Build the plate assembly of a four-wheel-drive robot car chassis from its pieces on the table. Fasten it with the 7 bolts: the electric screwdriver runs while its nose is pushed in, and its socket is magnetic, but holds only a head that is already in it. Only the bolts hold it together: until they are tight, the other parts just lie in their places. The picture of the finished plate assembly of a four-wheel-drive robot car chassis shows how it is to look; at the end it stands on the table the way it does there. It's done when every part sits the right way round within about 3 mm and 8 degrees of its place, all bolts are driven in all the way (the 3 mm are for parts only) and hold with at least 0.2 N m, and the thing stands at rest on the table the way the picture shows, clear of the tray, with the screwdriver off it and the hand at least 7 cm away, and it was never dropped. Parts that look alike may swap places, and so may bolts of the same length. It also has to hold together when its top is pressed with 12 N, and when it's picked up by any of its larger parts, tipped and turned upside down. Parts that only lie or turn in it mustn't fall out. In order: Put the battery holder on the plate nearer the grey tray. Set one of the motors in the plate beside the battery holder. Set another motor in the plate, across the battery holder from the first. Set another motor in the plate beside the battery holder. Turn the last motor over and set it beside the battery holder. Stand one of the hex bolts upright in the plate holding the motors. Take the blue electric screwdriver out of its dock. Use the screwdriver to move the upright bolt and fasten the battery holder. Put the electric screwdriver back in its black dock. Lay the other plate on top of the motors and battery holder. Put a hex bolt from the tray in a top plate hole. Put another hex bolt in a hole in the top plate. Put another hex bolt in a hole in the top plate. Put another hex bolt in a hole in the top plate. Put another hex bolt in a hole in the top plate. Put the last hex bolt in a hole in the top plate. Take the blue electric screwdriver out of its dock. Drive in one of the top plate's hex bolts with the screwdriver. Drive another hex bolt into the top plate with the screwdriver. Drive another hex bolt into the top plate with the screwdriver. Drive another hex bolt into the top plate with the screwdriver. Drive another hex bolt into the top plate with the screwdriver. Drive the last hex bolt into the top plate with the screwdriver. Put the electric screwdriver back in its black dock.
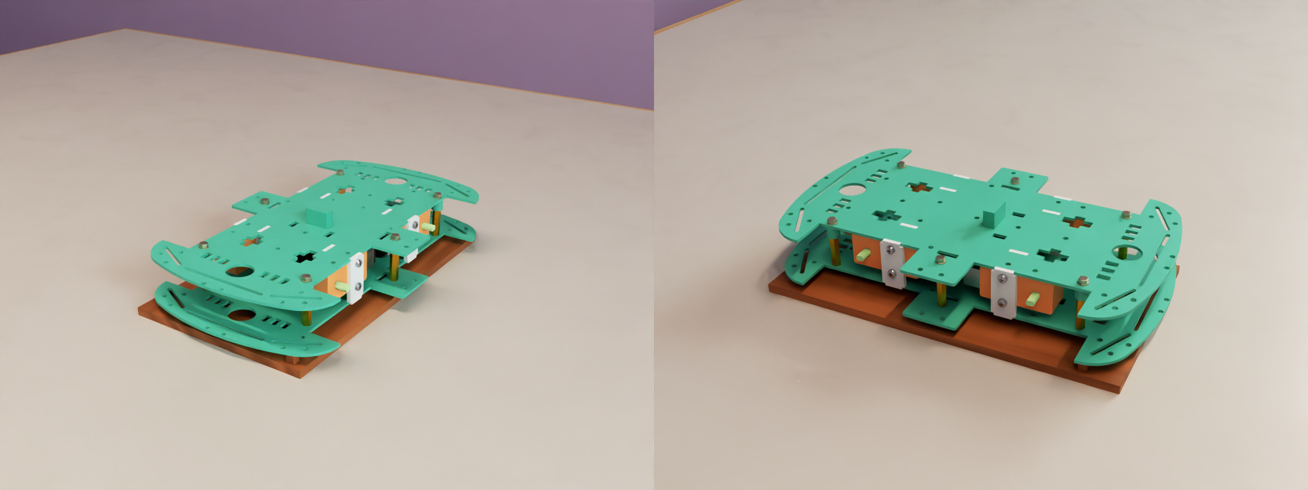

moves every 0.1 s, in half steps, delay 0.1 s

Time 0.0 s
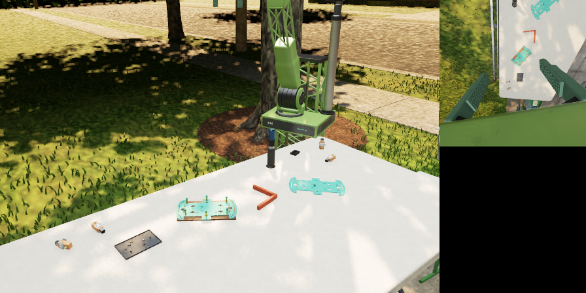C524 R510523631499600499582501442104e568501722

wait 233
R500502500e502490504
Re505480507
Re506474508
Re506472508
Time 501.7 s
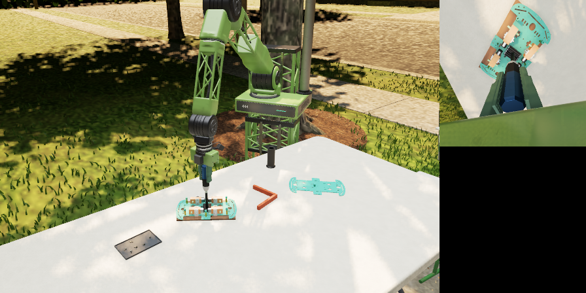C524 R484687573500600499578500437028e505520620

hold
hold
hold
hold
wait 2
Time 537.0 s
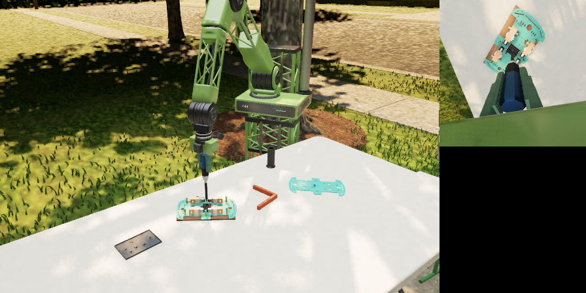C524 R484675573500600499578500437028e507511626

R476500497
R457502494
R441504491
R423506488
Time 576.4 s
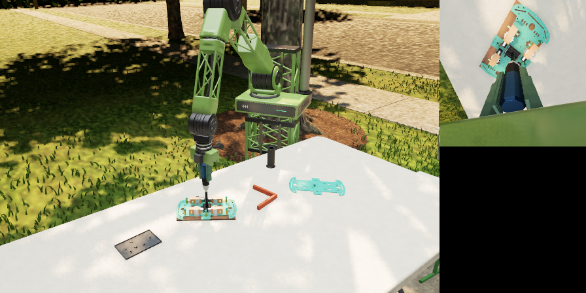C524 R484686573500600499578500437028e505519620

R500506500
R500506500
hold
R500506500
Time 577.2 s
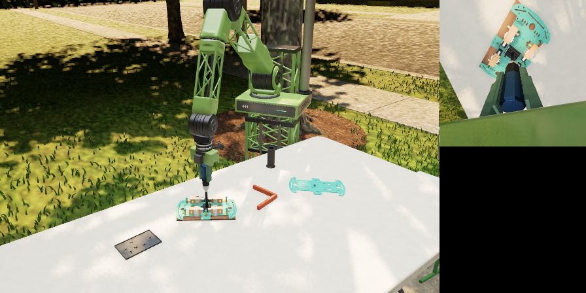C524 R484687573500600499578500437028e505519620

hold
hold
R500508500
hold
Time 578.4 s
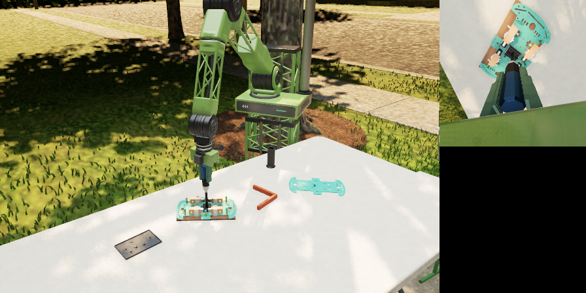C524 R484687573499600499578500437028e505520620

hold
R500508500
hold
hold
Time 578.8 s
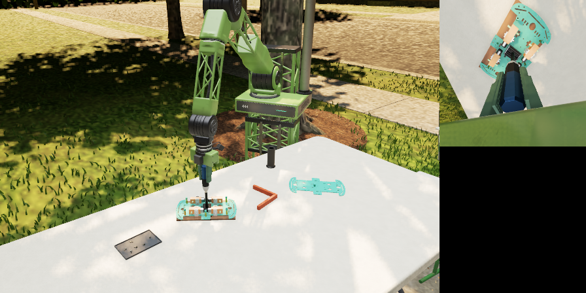C524 R484687573500600499578500437028e505520620

R500508500
hold
R502510501
hold
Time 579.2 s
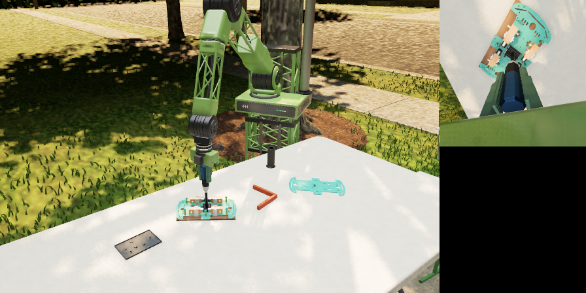C524 R484687573499600499578500437028e505520619

R500508500
R500510500
R500508500
hold
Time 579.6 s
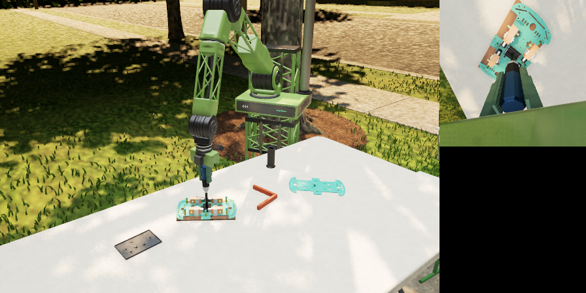C524 R484688573500600499579500438028e505520619

R500508500
hold
hold
hold
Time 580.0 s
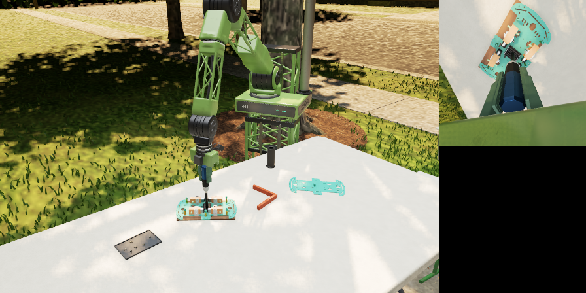C524 R484688573500600499578500437028e505520619

hold
hold
hold
hold
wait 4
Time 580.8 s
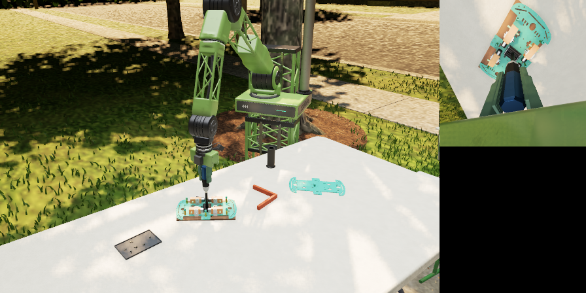C524 R484688573500600499578500437028e505520619

hold
hold
hold
hold
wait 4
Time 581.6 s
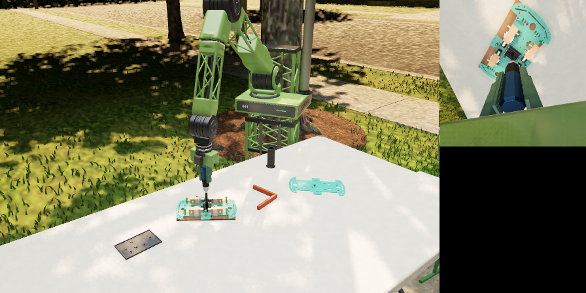C524 R484688573500600499578500437028e505520619

hold
hold
hold
hold
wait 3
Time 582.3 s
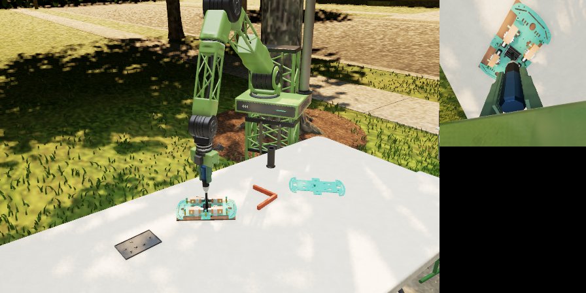C524 R484688573500600499578500437028e505520619

hold
hold
hold
hold
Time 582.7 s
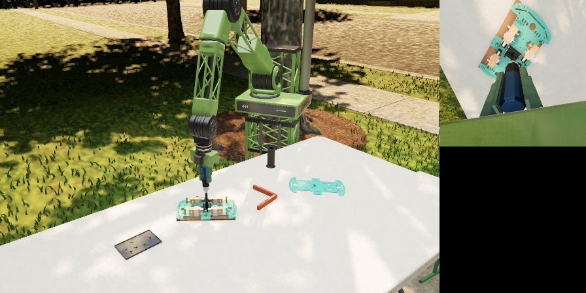C524 R484688573500600499578500437028e505520619

hold
hold
hold
hold
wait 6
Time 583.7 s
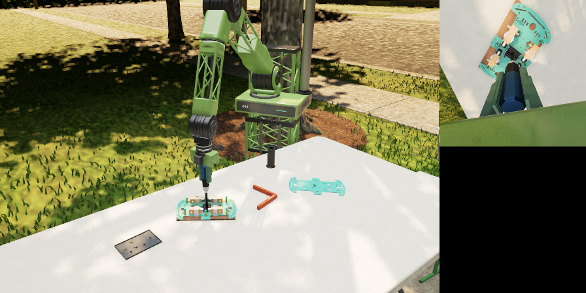C524 R484688573500600499578500437028e505520619

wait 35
R500504500
R500502500
R499502502
R499502502
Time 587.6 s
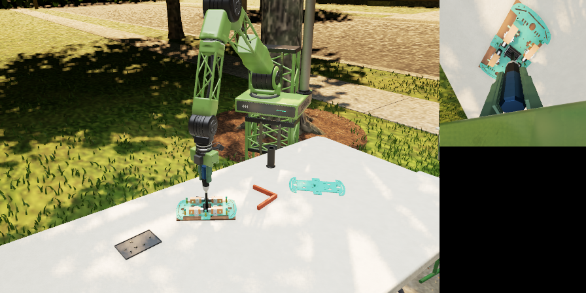C524 R484687573500600499578500437028e505520620

hold
hold
R502504501
hold
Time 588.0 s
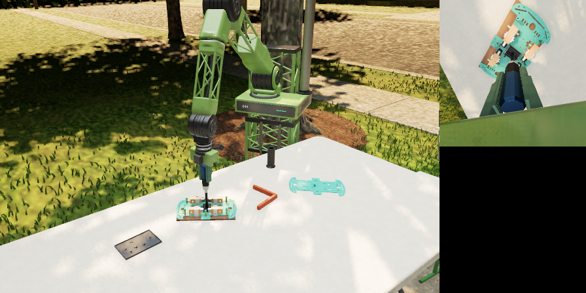C524 R484687573500600499578499437028e505519620

R500506500
hold
R500508500
hold
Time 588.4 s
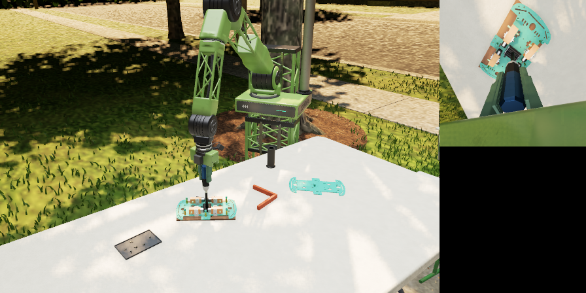C524 R484687573500600499578499437028e505520620

R500508500
hold
R500508500
R502508501
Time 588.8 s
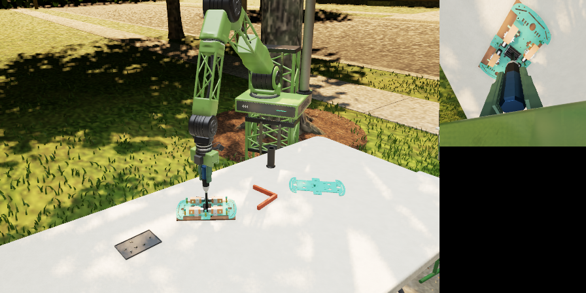C524 R484687573500600499578500437028e505520619

hold
R500508500
hold
hold
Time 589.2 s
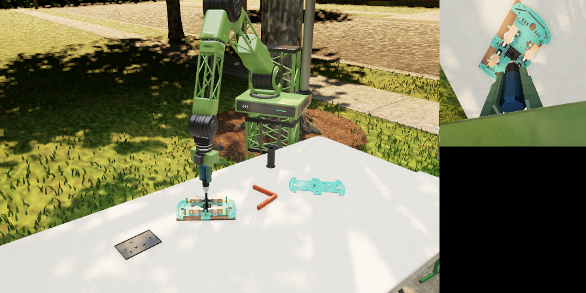C524 R484688573500600499578500437028e505520619

hold
hold
hold
hold
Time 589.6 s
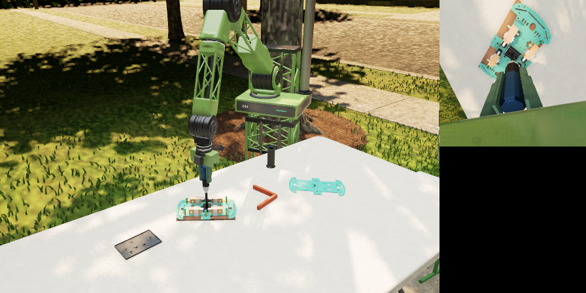C524 R484688573499600499578500437027e505520619

hold
hold
hold
hold
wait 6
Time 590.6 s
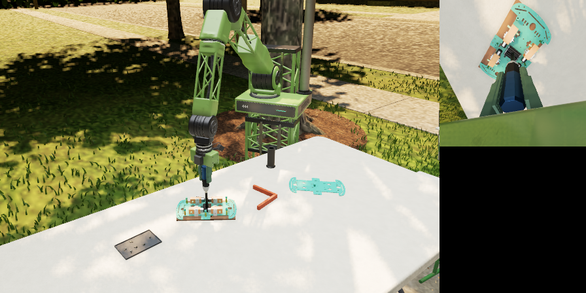C524 R484688573500600499578500437028e505520619

hold
hold
hold
hold
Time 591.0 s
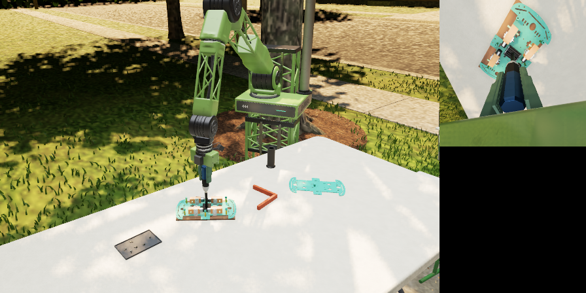C524 R484688573499600499578500437028e505520619

hold
hold
hold
hold
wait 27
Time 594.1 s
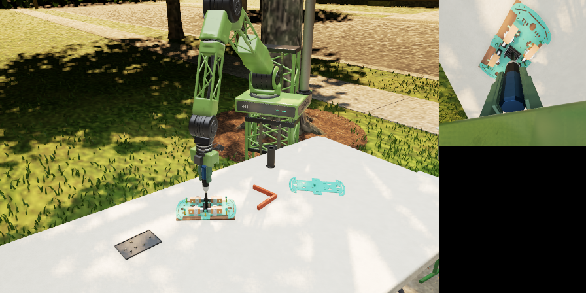C524 R484688573499600499578500437028e505520619

hold
hold
hold
hold
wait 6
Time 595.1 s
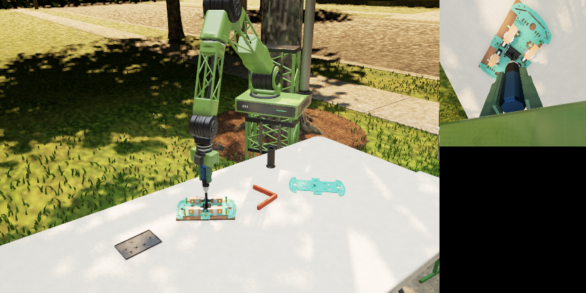C524 R484688573499600499578500437028e505520619

hold
hold
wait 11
R500506500
R500504500
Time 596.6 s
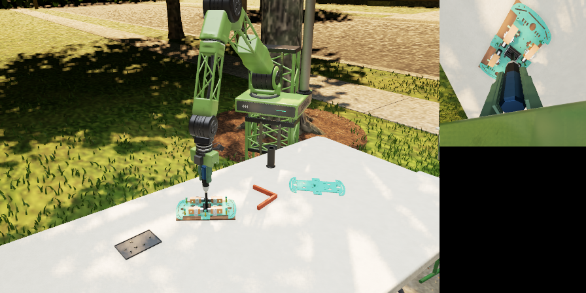C524 R484688573499600499578500437028e505520619

R500500500
R502498501
R502498501
R500496500500500500500
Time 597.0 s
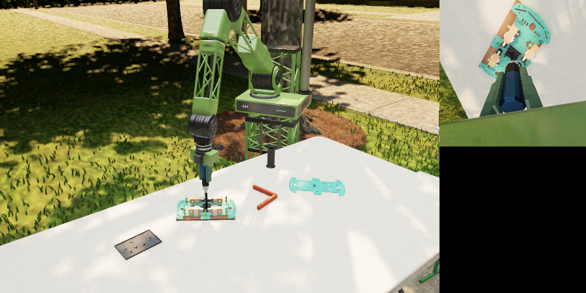C524 R484687573499600499578500437028e505519620

R500492500
R500490500
R500490500
R500494500
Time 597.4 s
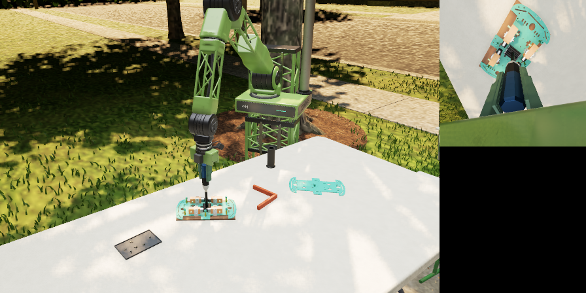C524 R484686573499600499578500437028e505518621

hold
hold
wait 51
R500496500
R500490500
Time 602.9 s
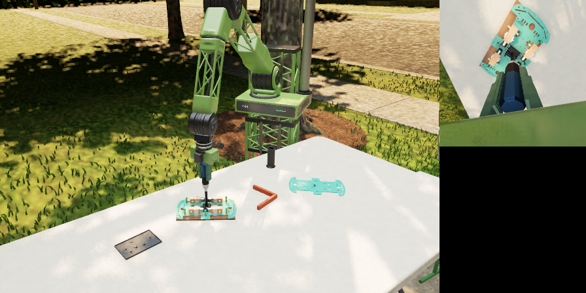C524 R484685573499600499578500437028e505518621

R500482500
R500474500
R497466503
R494458510
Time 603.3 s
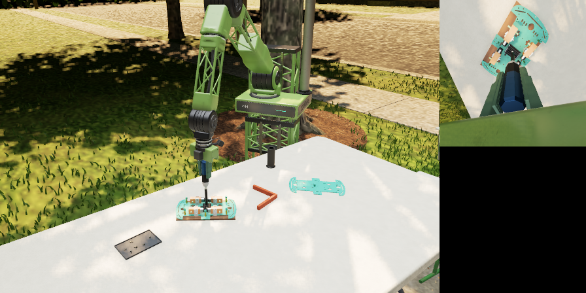C524 R484681573499600499578500437028e506514623

R487454523500498500500
R481454539500496500500
R477452554500494500500
R473452564500494500500
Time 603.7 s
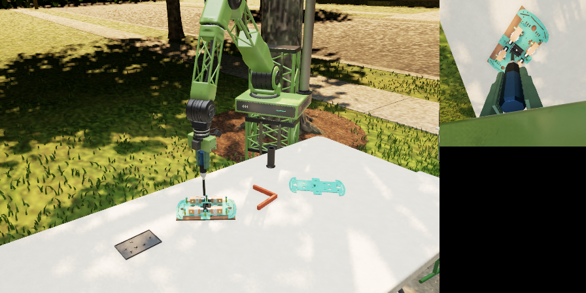C524 R481672578499600499579500438028e506508630

R471456563501494498500
R474464554
R481474539500496500500
R490480526
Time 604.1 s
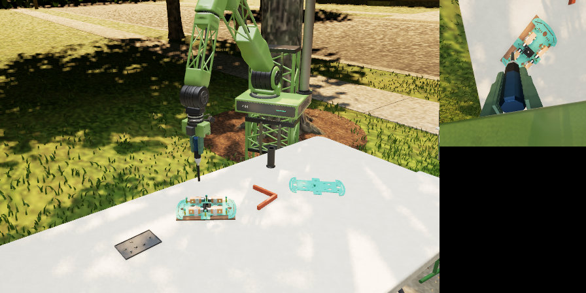C524 R475662593500600499581500442028e502497643

R495488514
hold
hold
hold
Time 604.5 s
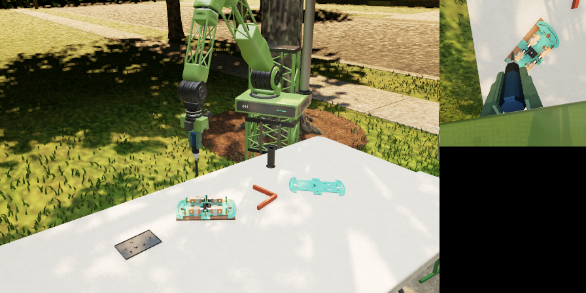C524 R474661595499600499582500443028e502496644

hold
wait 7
B497502500
B491506499
B483510498
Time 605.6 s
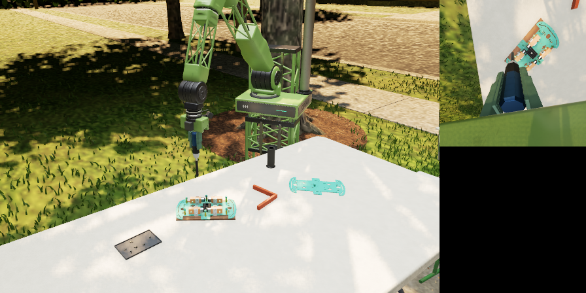C524 R475661596499600499582500443028e502496644

B475513498
B469517497
B463521496
B457523496
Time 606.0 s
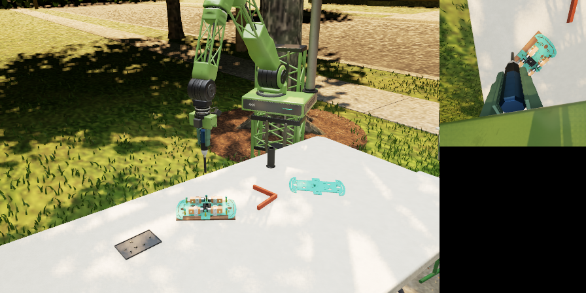C524 R486661606499600499581500442028e515496654

B452525496
B448528495
B445530495
B442531495
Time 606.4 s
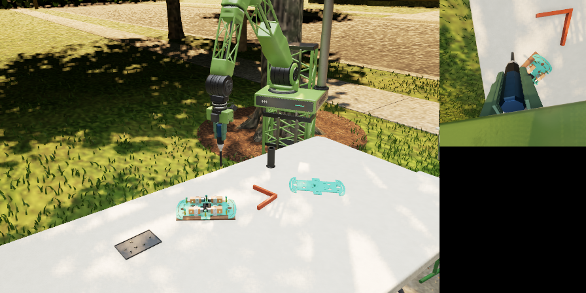C524 R505661622499600499580500441028e535496670

B440531494
B439531494
B439531494
B440531495
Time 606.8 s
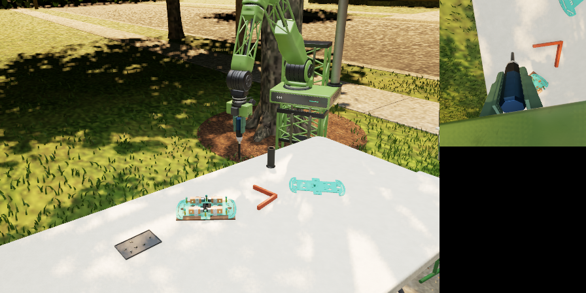C524 R527661641499600499579500439028e558496689

B441530495
B444527495
B448525495
B453523495
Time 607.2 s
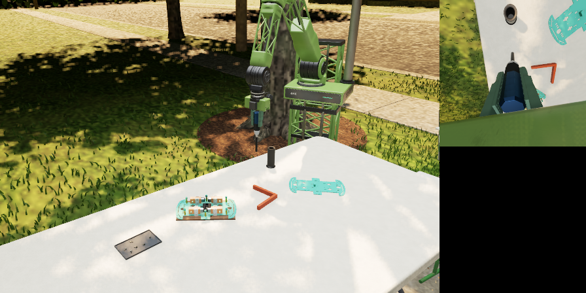C524 R548660659499600499578500438028e579496706

B457521496
B463517497
B470514497
B477511498
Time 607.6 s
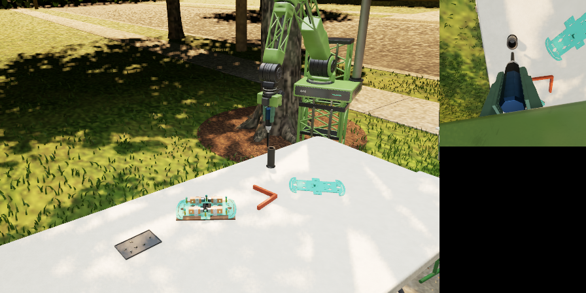C524 R561660671499600499578500437028e593496717

B483508499
B491505499
hold
hold
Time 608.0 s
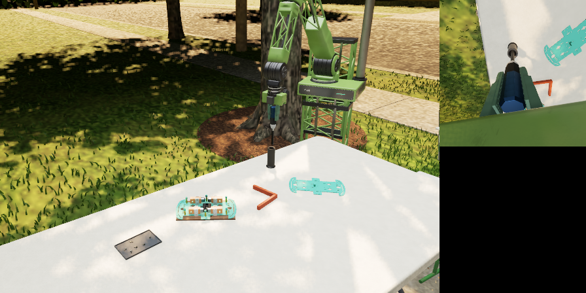C524 R565661674499600499578500437028e597496720

hold
hold
hold
hold
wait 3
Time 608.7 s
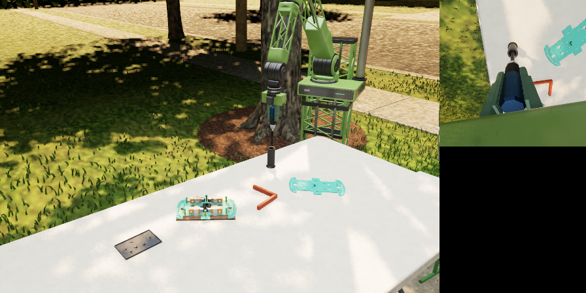C524 R565661674499600499578500437028e597496720

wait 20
R500502497
R500506497
R497514497
R495520496
R495528496
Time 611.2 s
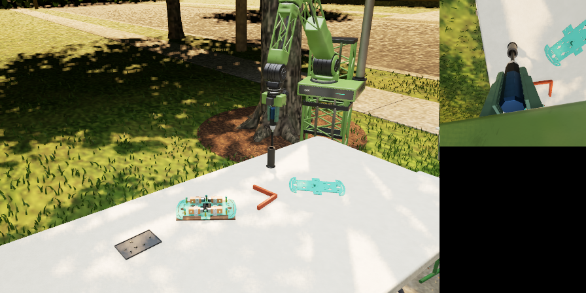C524 R565662673499600499578500437028e596497719

R498536499
R500542500
R502548501
R502552501
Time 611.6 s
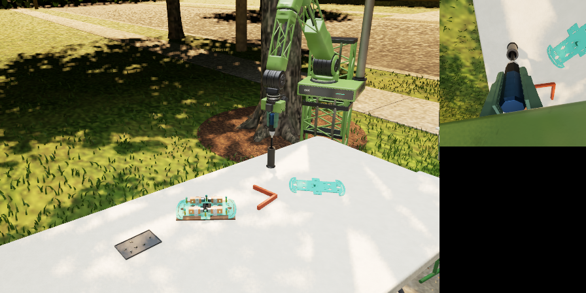C524 R564672673499600499578500437028e592505713

R500554503
R500550500
R500546500
R500536500
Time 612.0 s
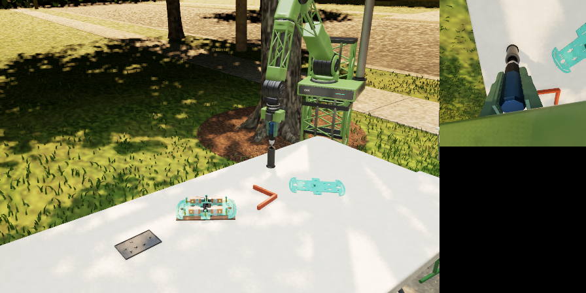C524 R565683673499600499578500437028e589511709

R500526500
R500514500
R502508501
hold
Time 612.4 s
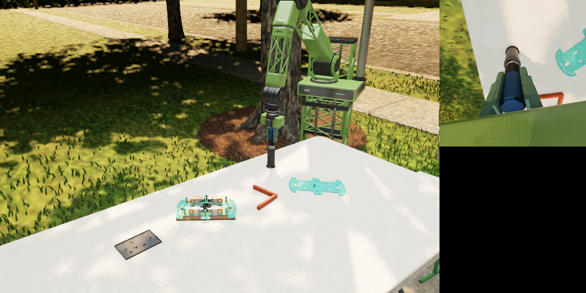C524 R564689673499600499578500437028e586517705

R500500500500500500515
hold
hold
hold
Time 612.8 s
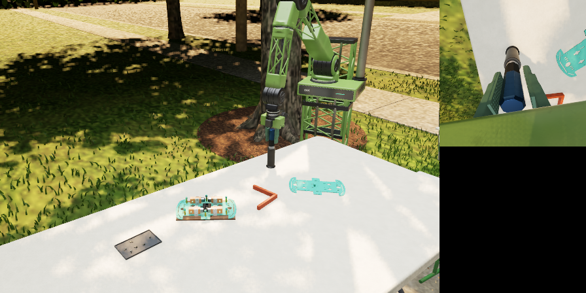C524 R565689673499600499578500437043e586517705

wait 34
R500498500
R500490500
R500478500
R500462500
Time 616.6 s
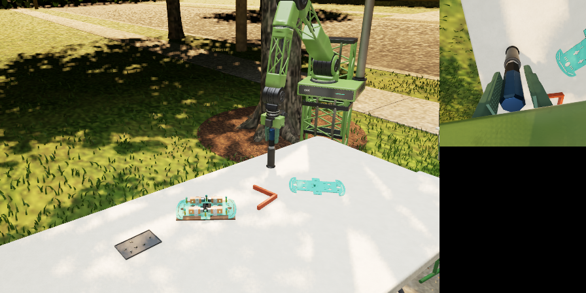C524 R565688673499600499578500437043e587515706

R501446498500500500503
R503436497500500500503
R505438494500498500495
R511448488500496500500
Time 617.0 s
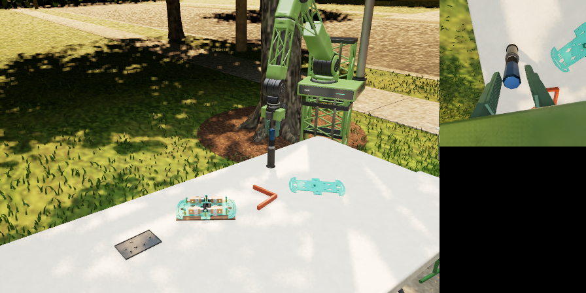C524 R565676672499600499578500437046e592505713

R517462478500494500492
R526480467500492500500
R534492458500490500495
R542502452501486498500
